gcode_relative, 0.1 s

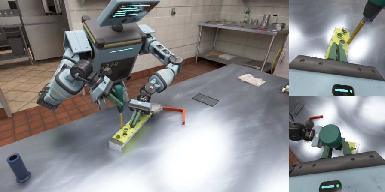R 556 -238 199, 46 55 -70, 77 -64 0, 29. L 572 -187 64, 45 -77 -45, -86 -50 0, 7. Base. Camera 1145 -542 601, -70 52 -49, 60 80 0

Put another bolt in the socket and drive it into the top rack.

T1 G91 G1 X-0.6 Y1.0 Z0.0 A0.0 B0.0 C0.0 S0.0
T2 G91 G1 X0.0 Y0.0 Z0.0 A0.0 B0.0 C0.0 S8.5
